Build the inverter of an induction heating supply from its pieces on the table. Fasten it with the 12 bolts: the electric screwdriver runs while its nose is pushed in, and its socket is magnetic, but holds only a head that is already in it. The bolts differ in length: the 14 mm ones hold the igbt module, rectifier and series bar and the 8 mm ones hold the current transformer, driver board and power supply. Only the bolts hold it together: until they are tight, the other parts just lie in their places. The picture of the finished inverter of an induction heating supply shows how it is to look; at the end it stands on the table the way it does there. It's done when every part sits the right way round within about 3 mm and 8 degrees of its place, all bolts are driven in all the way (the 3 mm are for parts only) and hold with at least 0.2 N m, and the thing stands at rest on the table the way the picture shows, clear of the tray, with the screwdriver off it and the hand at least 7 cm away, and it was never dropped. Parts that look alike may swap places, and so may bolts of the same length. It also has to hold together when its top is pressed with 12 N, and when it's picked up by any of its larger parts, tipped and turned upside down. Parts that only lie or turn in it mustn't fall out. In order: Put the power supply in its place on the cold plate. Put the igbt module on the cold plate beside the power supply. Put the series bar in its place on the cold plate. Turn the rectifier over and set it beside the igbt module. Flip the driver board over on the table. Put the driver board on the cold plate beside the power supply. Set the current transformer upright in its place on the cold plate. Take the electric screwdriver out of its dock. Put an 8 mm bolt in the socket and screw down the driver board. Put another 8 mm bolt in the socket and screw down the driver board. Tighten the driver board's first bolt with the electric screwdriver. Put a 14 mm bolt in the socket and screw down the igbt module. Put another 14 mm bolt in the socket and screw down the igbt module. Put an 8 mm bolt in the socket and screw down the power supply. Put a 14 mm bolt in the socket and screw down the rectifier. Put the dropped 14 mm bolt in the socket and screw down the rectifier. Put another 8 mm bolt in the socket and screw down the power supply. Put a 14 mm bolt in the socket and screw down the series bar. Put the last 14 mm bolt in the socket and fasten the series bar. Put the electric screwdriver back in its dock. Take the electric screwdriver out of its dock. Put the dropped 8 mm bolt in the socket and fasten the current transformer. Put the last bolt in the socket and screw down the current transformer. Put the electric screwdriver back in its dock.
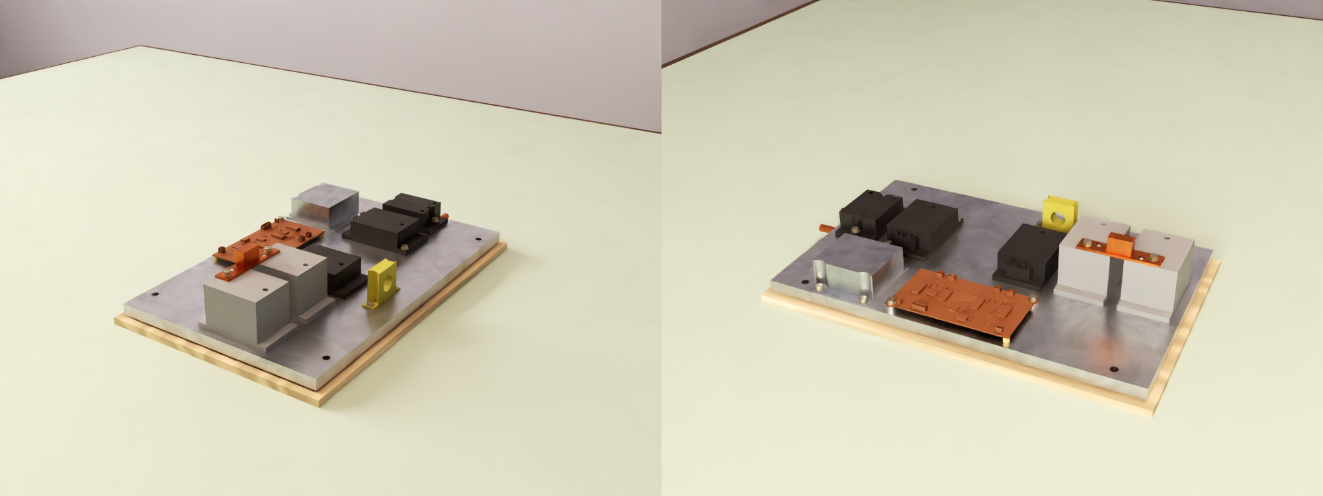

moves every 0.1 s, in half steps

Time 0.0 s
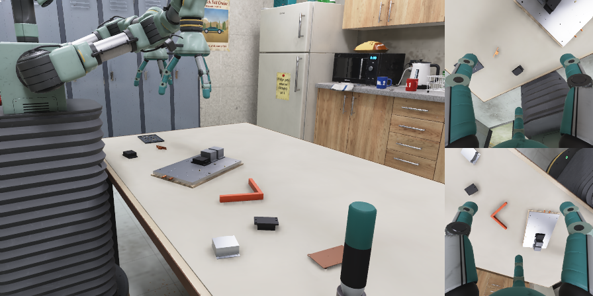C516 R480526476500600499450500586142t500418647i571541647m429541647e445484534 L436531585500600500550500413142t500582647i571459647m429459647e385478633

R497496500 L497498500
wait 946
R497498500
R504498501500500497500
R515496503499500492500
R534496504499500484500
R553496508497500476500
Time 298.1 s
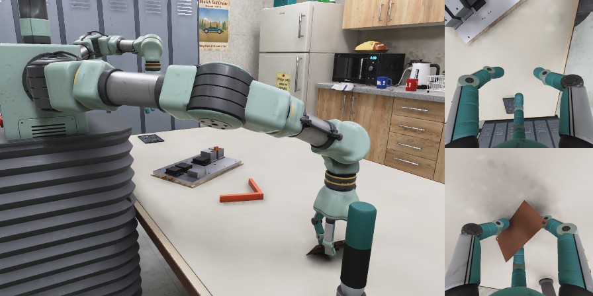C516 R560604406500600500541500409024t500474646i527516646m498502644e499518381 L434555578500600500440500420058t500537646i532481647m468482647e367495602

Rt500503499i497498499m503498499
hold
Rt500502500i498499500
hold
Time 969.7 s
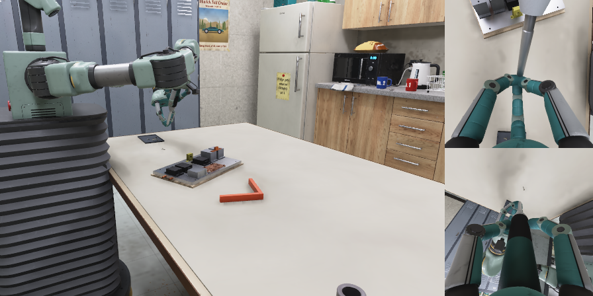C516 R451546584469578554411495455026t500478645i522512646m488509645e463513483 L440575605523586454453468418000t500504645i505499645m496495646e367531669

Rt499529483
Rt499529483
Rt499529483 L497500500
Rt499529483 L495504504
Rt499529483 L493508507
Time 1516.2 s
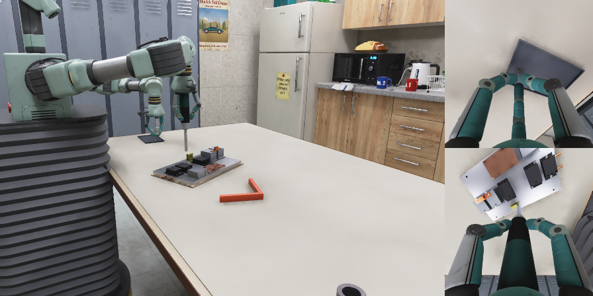C516 R466558556501600503400501505027t500478646i519510646m483511645e461505484 L419598651499600500401499515008t500512647i510495646m490494647e353541674

L497514500500508500500
L497520500500508500500
L498522499500506500500
L498522499
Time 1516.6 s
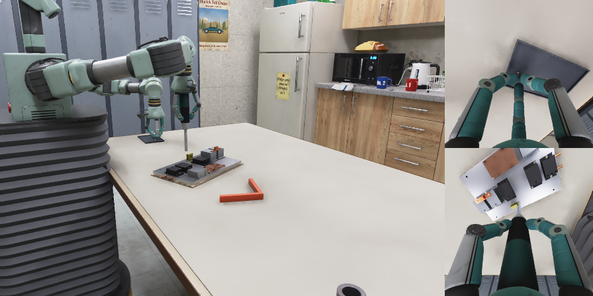C516 R466558556501600503400501505027t500478646i519510646m483511645e461505484 L419601651500600501402499519008t500512647i510495646m490494647e352542674

L498516499
L498510499
L498504499
hold
hold
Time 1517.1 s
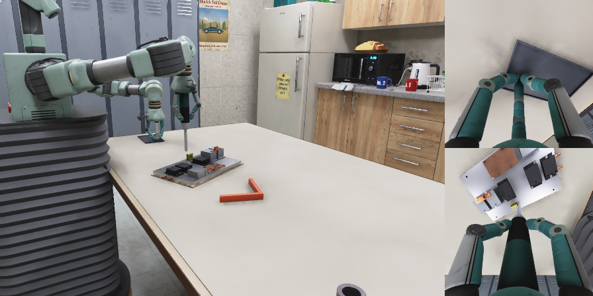C516 R466558556501600503400501505027t500478646i519510646m483511645e461505484 L419603651500600501402500519007t500512646i510495646m490494647e352544674

Ri464479471
hold
hold
Lm499499500
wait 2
Lt500495500i496502500m504502500
hold
Li496502500
Lt500496500i496502500m504502500
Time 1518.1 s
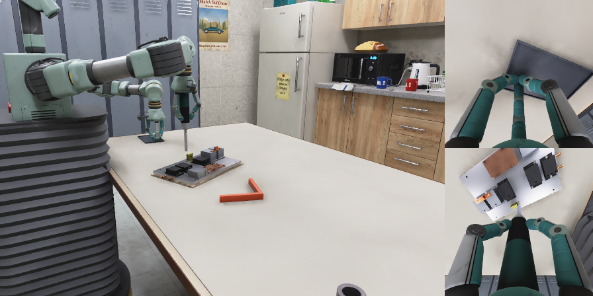C516 R466558556501600503400501505027t500478646i519510646m483511645e461505484 L419603651500600501402500519001t500508647i508496646m492496647e352544674

Lt500496498i495503497m505503497
Lt500487493i485509490m516509490
Lt500480487i476514481m525514481
Lt500479487i475514480m526515479
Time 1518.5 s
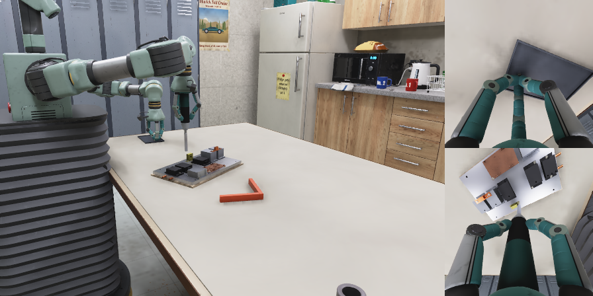C516 R466558556501600503400501505027t500478646i519510646m483511645e461505484 L419603651500600501402500519000t500506646i505498645m494496646e352544674

Rm535478469
L497494498
L497488498
L498478499
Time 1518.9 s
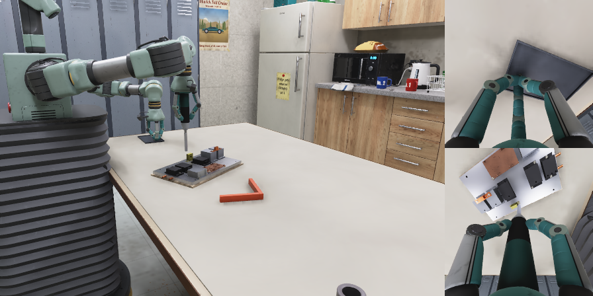C516 R466558556501600503400501505027t500478646i519510646m483511645e461505484 L419603651500600501402499519000t500504646i505499645m494496646e352544674

L498470499
L498470499
L498474499
hold
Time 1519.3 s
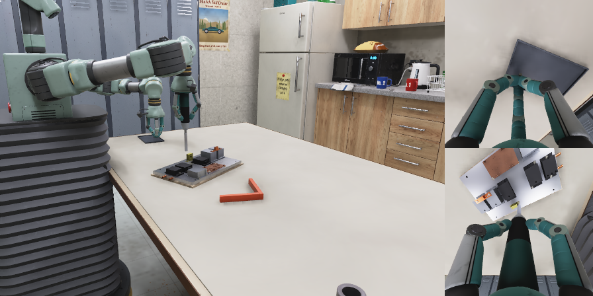C516 R466558556501600503400501505027t500478646i519510646m483511645e461505484 L419600651500600501402500519000t500504646i505499645m494496646e353541674

L498490499
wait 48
Ri463479472
hold
hold
Ri463479471
hold
hold
hold
hold
hold
hold
hold
hold
hold
hold
L498496499
L498490499498502499500
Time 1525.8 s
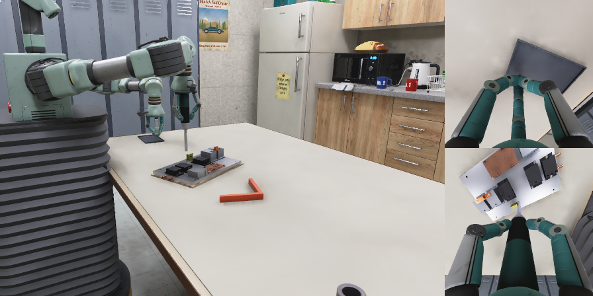C516 R466558556501600503400501505027t500478646i519510646m483511645e461505484 L419598651500600501402500519000t500504646i505499645m494496646e353541674

R497492498 L498484499498504499500
L498476496498512499500
R496488499 L500470493498524499500
R497488500 L502466487497540498500
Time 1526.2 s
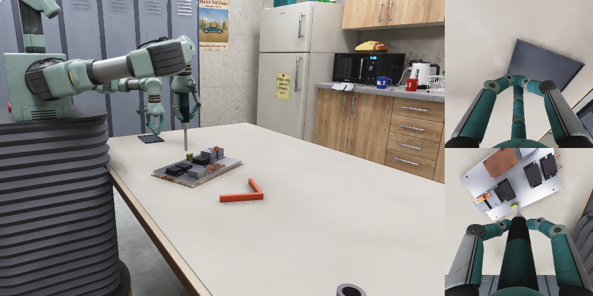C516 R466558556501600503400501505027t500478646i519510646m483511645e461505483 L419595650500600500403500525000t500504646i505499645m494496646e353539674

R496488502 L505468482495556494500
R496488502502500501500 L506474477493572493500
R495486504 L508480474492584490500
R495486504503502502500 L510486472492592490500
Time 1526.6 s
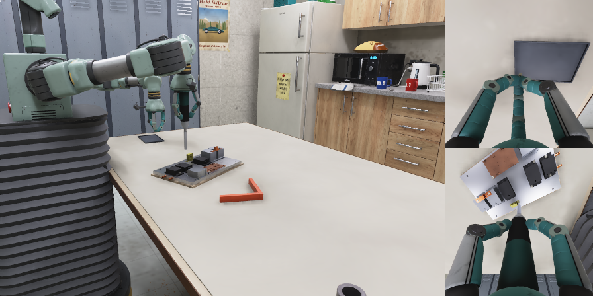C516 R465557556501600504400500505027t500478646i519510646m483511645e461504484 L420592648502600497414504551000t500504645i505499645m494496646e353536675

R494486505504502501500 L511488471494596488500
R493486507506502502500 L512488469493598485500
R493486510508502503500 L512488469494598484500
R492484511508502506500m535477469 L510490468495598482500
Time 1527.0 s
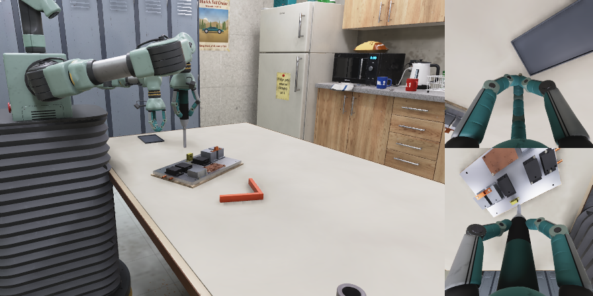C516 R465555557500600506400499506027t500478646i519510646m483511645e461504484 L423590643506599491452511587000t500504645i505499645m494496646e354534675

R491484513508502506500 L510490468497598480500
R489484516508502506500 L510490468498598479500
R487484518510502507500 L511490471499598477500
R486484520513502506500 L511490471499596477500
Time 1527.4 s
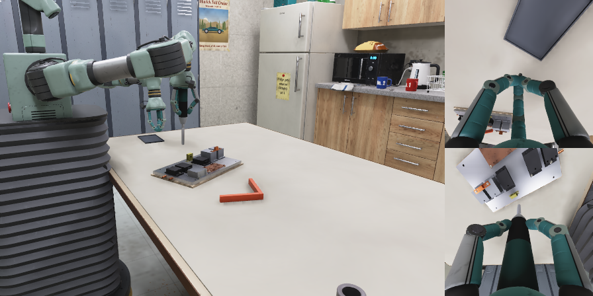C516 R464553560497599510400496507027t500478646i519510646m483511645e461505484 L425589638509598485505515599000t500504645i505499645m494496646e354533675

R486484520513502506500 L509490470500596476500
R485484521514504508500 L509488470500596473500
R484486523513504509500 L509488470501596471500
R484486526515504510500 L511488471502596470500
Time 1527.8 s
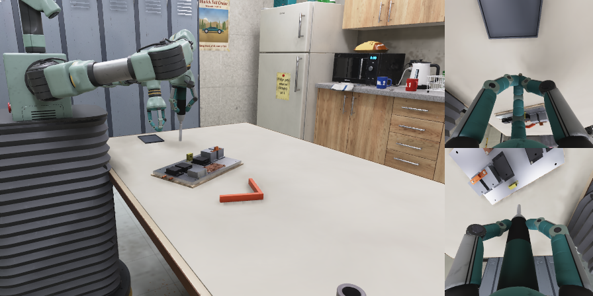C516 R461551564492598518401491508027t500478646i519510646m483511645e462507484 L427587633513597478561510578000t500504645i505499645m494496646e355532675

R483488527516504511500 L511490471503594468500
R485488528516504511500 L512490469504594466500
R482490529518504513500 L512490469504594466500
R482490529519504511500 L512490469505594465500
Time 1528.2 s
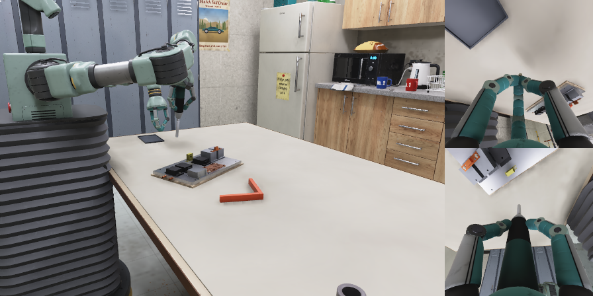C516 R459550569486595527402483509027t500478646i519510646m483511645e462510485 L429586628517594471593495537000t500504645i505499645m494496646e356531674

R482490529518504513500 L509490470506592463500
R483490527516504511500 L509490470508592461500
R483490527515504510500 L509490470509590460500
R483490527515502510500 L511490471510590458500
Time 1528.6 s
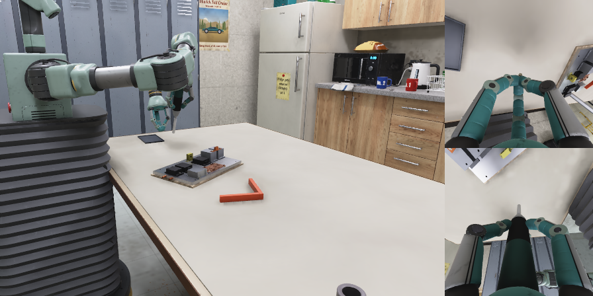C516 R456549574481591536403476510027t500478646i519510646m483511645e463515485 L431585623520592466596475487000t500504645i505499645m494496646e356531674

R484492526514502508500 L511492471510590458500
R487492522513502509500 L511492471511590456500
R486492520513502509500 L510490468511588454500
R487492518511504508500 L510490468512588452500
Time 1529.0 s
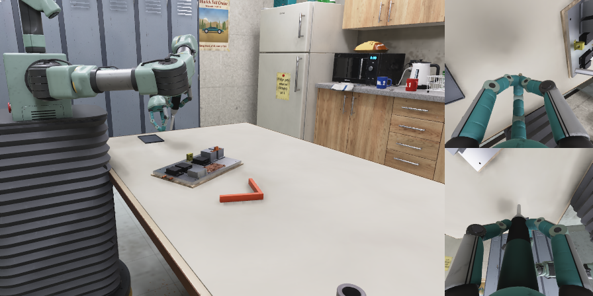C516 R454548578477587543405471509027t500478646i519510646m483511645e463518486 L433584618523589460570457443000t500504645i505499645m494496646e357531674

R487492518510504507500 L510488468512586452500
R489494516508502506500 L511490471513586450500
R490492515508502506500 L511490471514584449500
R490494510508500506500 L511490471514582449500
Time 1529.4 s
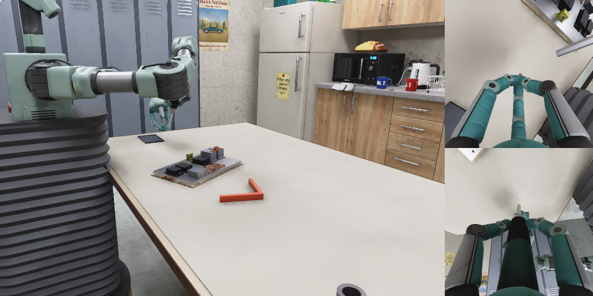C516 R453548581474584548406467509027t500478646i519510646m483511645e463520486 L436583613526585455523449417000t500504645i505499645m495496646e358532673

R491494509507502505500i463480471 L509490470516578450500
R493494507505500503500 L507492473514568456500
R494494505503502502500 L506492477512558462500
R495494504503500502500 L504494483508542471500
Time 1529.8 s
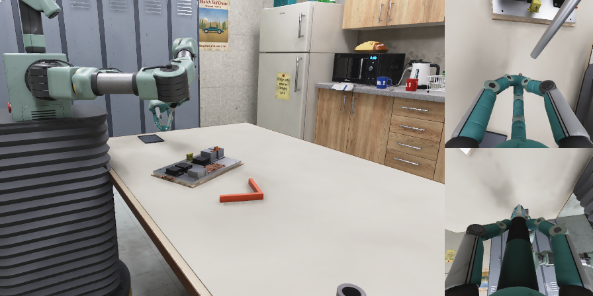C516 R452548583473582550407464508027t500478646i519510646m483511645e463522487 L437581609528582450477456413000t500504645i505499645m495496646e359533673

R495496504 L502494490505530479500
R496496502
L498496496502508494500
hold
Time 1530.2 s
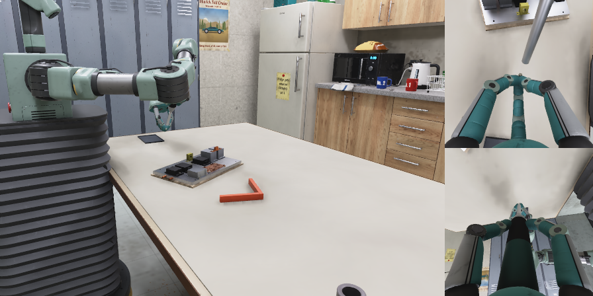C516 R451548583472581551407463508027t500478646i519510646m483511645e463523487 L438581608529581449462460416000t500504645i505499645m495496646e359534672

hold
hold
hold
hold
hold
hold
hold
hold
L498498499
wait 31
Ri463479471
hold
hold
hold
hold
hold
hold
hold
hold
hold
hold
hold
L500494497
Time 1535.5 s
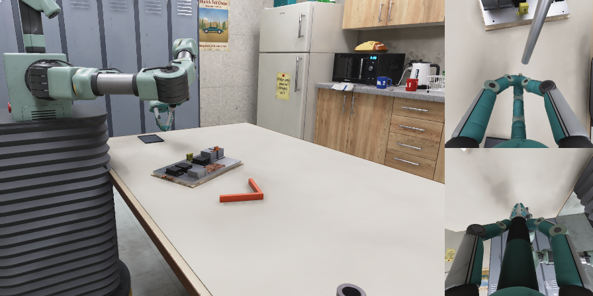C516 R451547583472581551407463508027t500478646i519510646m483511645e463523487 L438581608529581449462461416000t500504645i505499645m495496646e359534672

L500490493
L504484488
L505478482
L507476480
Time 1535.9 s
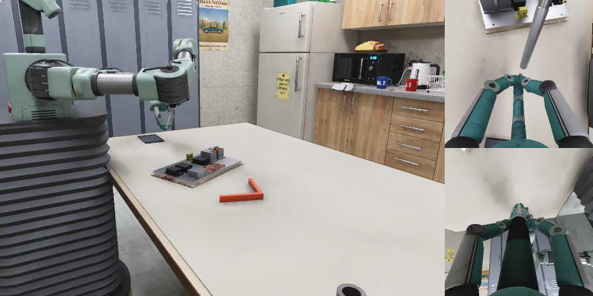C516 R451547583472581551407463508027t500478646i519510646m483511645e463523487 L439579606529581449462461416000t500504645i505499645m495496646e360533672

L506478485
L502484490
L501488496
hold
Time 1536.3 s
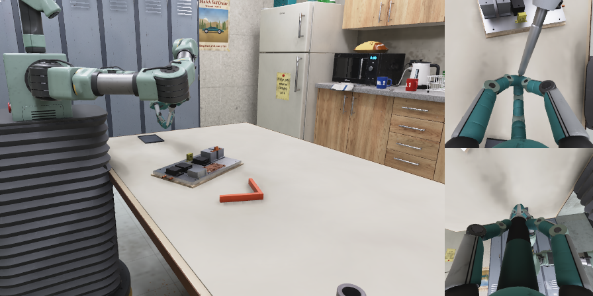C516 R451547583472581551407463508027t500478646i519510646m483511645e463523487 L440577604529581449462461416000t500504645i505499645m495496646e362532671

L498494499
hold
hold
hold
hold
Ri463480471
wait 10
L497496498
L498496496
L498494496
